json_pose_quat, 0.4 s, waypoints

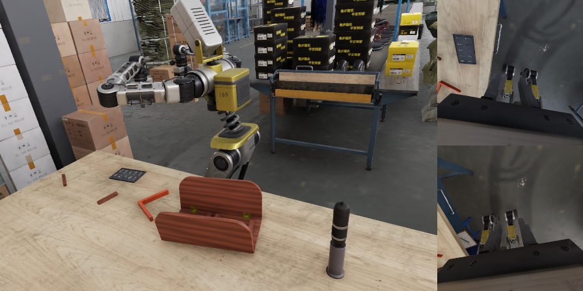R 344 -165 1043, 0 0 -100, 2 -100 0, 36. L 345 167 1042, 0 0 -100, -2 -100 0, 36. Base. Camera -733 1193 1462, 49 -76 -43, -86 -50 -10
{"right": {"position": [0.344, -0.165, 1.043], "rotation": [0.000, -1.000, -0.011, -0.001], "gripper": 0.036}, "left": {"position": [0.345, 0.167, 1.042], "rotation": [0.001, 1.000, -0.008, 0.001], "gripper": 0.036}, "base": [0.000, 0.000, 0.000]}

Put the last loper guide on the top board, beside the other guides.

{"right": {"position": [0.348, -0.159, 1.043], "rotation": [0.000, -1.000, -0.020, -0.001]}, "left": {"position": [0.342, 0.173, 1.042], "rotation": [0.001, 1.000, 0.001, 0.002]}, "base": [0.002, 0.000, 0.028]}
